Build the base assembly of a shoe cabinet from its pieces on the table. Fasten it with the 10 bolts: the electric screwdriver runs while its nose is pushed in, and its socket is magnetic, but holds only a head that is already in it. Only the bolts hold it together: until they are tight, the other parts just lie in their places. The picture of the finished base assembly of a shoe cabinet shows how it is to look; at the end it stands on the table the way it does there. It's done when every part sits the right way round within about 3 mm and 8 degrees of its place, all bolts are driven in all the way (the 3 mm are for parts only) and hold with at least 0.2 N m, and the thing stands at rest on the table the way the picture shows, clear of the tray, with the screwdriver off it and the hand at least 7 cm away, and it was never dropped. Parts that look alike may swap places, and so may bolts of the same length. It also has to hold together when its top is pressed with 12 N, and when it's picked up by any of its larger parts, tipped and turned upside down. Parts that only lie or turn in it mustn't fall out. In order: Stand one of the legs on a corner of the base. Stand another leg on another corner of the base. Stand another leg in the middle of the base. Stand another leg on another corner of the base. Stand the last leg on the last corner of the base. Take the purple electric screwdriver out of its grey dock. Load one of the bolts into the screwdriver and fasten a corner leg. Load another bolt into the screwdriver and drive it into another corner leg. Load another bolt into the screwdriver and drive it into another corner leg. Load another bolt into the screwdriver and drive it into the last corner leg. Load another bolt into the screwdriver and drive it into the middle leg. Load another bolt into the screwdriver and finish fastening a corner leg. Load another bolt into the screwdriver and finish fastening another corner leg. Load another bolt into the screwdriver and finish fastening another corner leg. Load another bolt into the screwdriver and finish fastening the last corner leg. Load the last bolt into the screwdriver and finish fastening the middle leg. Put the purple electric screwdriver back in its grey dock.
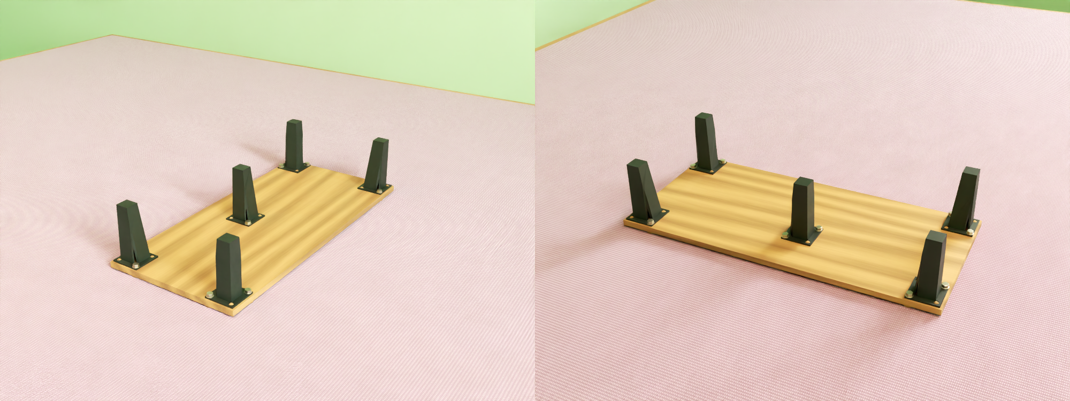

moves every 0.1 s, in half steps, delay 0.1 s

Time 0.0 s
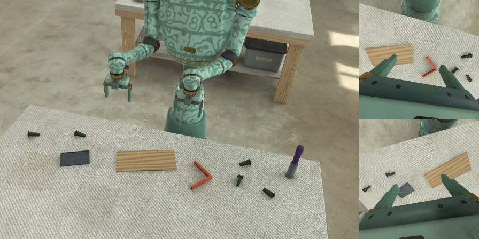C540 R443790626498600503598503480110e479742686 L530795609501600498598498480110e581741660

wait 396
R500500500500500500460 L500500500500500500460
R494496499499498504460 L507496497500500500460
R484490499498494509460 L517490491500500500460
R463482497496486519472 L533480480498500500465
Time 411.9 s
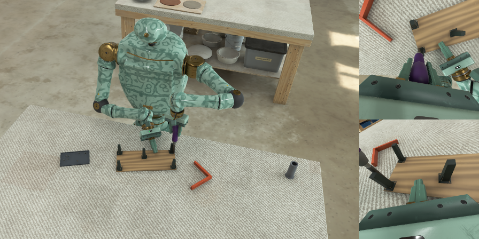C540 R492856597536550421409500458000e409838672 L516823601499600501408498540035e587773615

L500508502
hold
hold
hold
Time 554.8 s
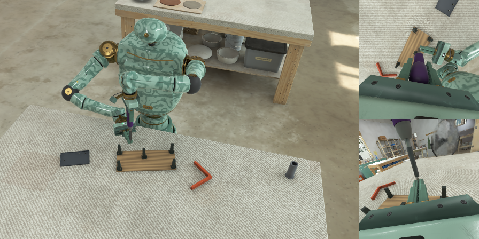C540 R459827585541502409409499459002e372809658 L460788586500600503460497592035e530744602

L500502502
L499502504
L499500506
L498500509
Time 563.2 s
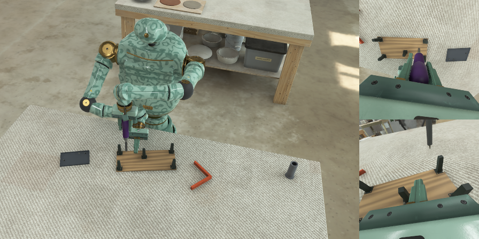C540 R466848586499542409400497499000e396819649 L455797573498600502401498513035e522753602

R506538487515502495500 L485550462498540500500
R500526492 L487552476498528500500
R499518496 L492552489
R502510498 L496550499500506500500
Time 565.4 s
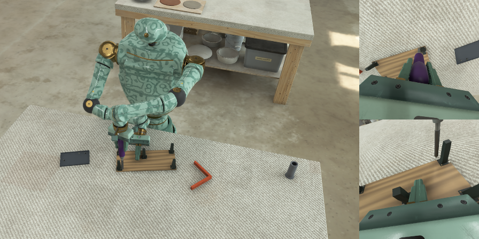C540 R467856582499550414400501501000e401821649 L451819566499600502408498540035e514765603

L493502505
L495500505
L498500502
hold
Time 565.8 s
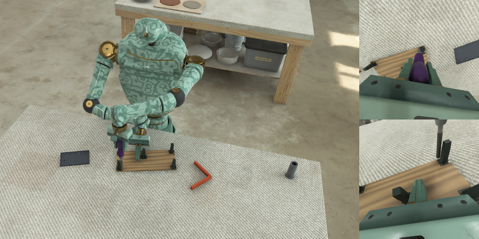C540 R467856583499550414400501501000e401821649 L450820567499600502408498540035e513766603

L500500500
L500502500
L500504500
hold
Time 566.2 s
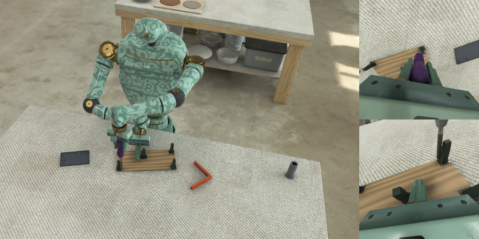C540 R467856583499550414400501501000e401821649 L450820567499600502408498540035e513766603

L502502500
hold
hold
hold
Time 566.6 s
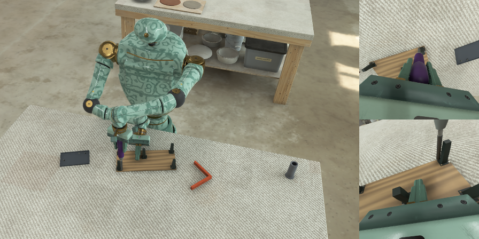C540 R467856583499550414400501501000e401821649 L450821567499600502408498540035e513767603

hold
L500500502
L500502500
L500504500
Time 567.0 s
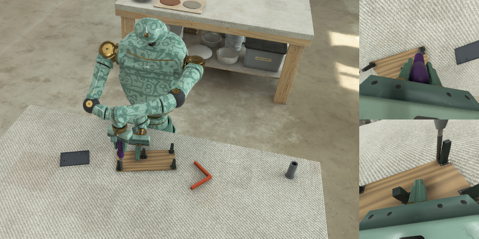C540 R467856583499550414400501501000e401821649 L450821567499600502408498540035e513767603

L500504500
L500506502
L500508502
L500508502
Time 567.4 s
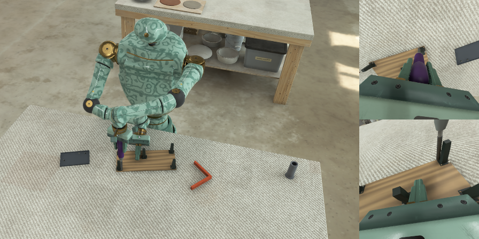C540 R467856583499550414400501501000e401821649 L450822567499600502408498540035e513767603

L500508500
L500508500
L500508500
hold
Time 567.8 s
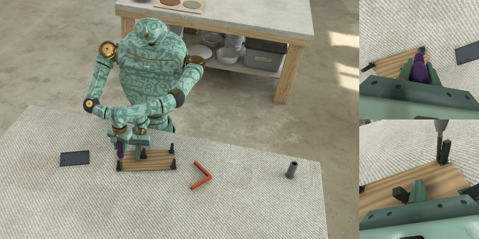C540 R467856583499550414400501501000e401821649 L450822567499600502408498540035e513767603

L500508500
hold
L500508500
hold
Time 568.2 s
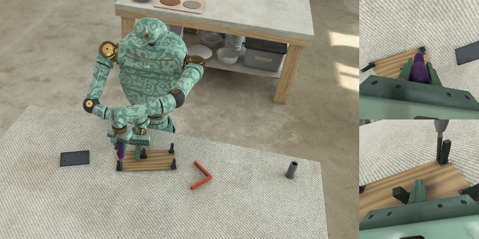C540 R467856583499550414400501501000e401821649 L450822567499600502408498540035e513767603

L500510500
hold
hold
L502508500
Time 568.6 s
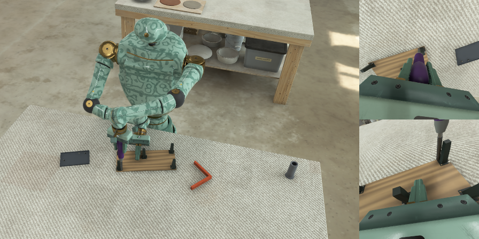C540 R467856583499550414400501501000e401821649 L450823567499600502408498540035e513768603

hold
hold
L500508500
hold
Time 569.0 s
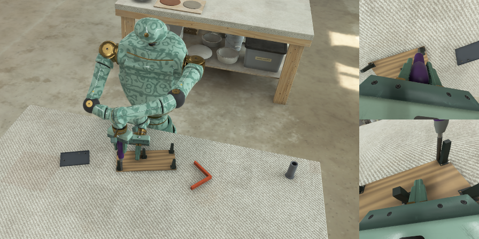C540 R467856583499550414400501501000e401821649 L450823567499600502408498540035e513768603

L500510500
hold
hold
hold
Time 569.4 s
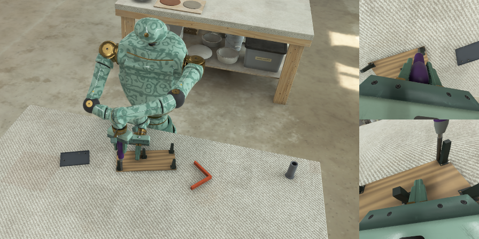C540 R467856583499550414400501501000e401821649 L450823567499600502408498540035e513768603

hold
hold
L500510500
hold
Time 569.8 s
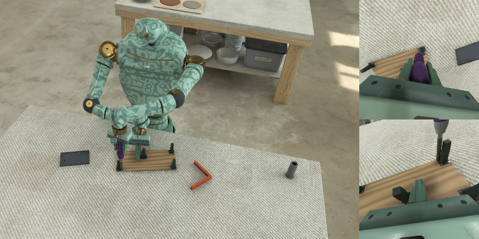C540 R467856583499550414400501501000e401821649 L450823567499600502408498540035e513768603

hold
hold
hold
hold
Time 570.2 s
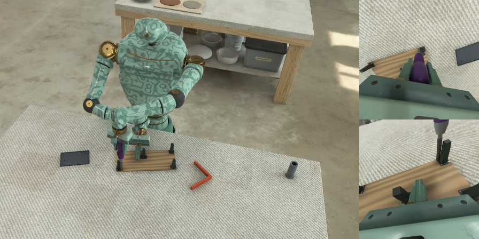C540 R467856583499550414400501501000e401821649 L450823567499600502408498539035e513768603

hold
hold
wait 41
L500506500
L500504500
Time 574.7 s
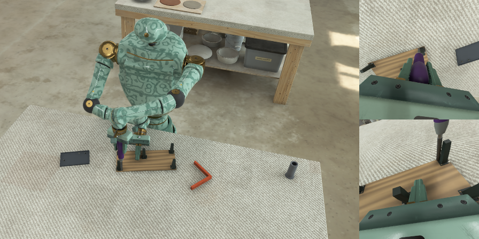C540 R467856583499550414400501501000e401821649 L450823567499600502408498540035e513768603

L500498500
L500492500
L502482500e504498499
L504466499
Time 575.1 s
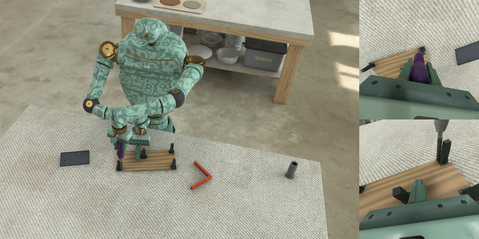C540 R467856583499550414400501501000e401821649 L450822567499600502408498540035e513767603

R497500505 L504448497
R497492507 L505438495
R497474507498498500500 L503442495
R499456506494494503514e484480489 L504452497
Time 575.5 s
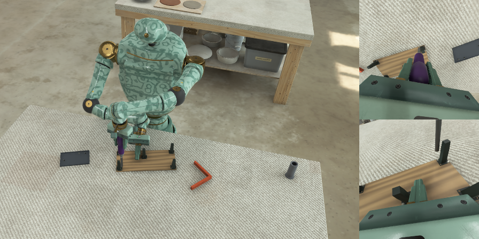C540 R467855583499551414400500501000e400820649 L451811566499600502408498540035e513761603

R498444498487486505509 L502468500
R496440491479474508500 L502484502
R492440479468462512500e440474505 L500492502
R491442473458454516500
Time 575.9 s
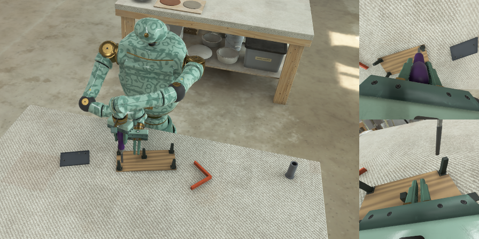C540 R466843582510540409401495487008e391815648 L451806565499600502408498540035e513758604

R491444475457446522500
R493448483458444528500e427448514
R492454489459444532500
R491460494460444536500
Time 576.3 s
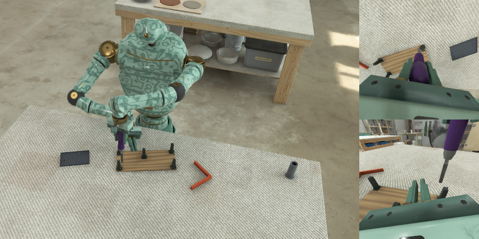C540 R465831577541516410416469456008e376805651 L451806565499600502408498540035e513758604

R488470500463444542500
R487478505464444547500
R481488508465446551500 L505492503500508500500
R478496512467448553500 L508482509500520500500
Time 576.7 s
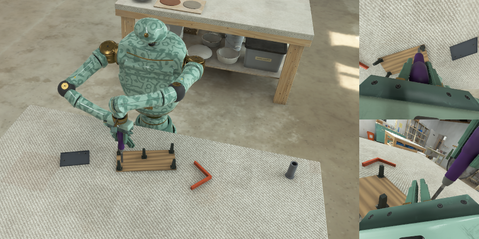C540 R463825577570512429453433442008e366795654 L451806565499600502409498541035e513758604

R472504515468450557500 L513468516500538500500
R466514516470452558500 L519458527500554498500
R458520516473454560500 L525446538500562498500
R452524515473456560500e488482502 L528440550502564500500
